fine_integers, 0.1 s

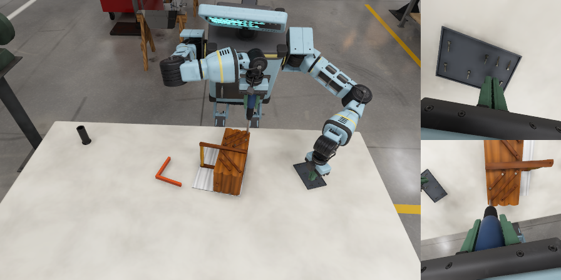R 352 25 1087, 0 0 -100, 0 -100 0, 34. L 493 326 793, 0 0 -100, 91 42 0, 2. Base. Camera 1283 -98 1823, -70 -4 -71, -5 100 0
35205,2452,108689,-31373,-39,21,3399,49291,32620,79312,16972,26430,51,175,0,0,0

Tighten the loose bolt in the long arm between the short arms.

35193,2451,108789,-31368,-39,-1,58,49277,32621,79340,16976,26431,51,15,-1,-14,0
